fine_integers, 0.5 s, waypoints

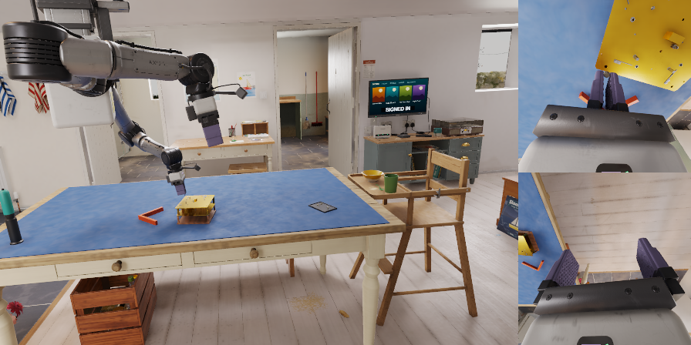R 330 -499 453, 17 -3 -98, -17 -99 0, 94. L 319 192 106, 14 -5 -99, -30 -95 1, 8. Base. Camera 126 -1354 587, 34 90 -26, 93 -37 -5
32995,-49886,45313,31003,-2690,2723,9400,31895,19183,10629,30669,-4782,2222,815,0,0,0

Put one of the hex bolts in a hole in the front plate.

32968,-49897,45314,31002,-2690,2723,9400,31908,19425,9631,30689,-4775,2227,48,0,0,0
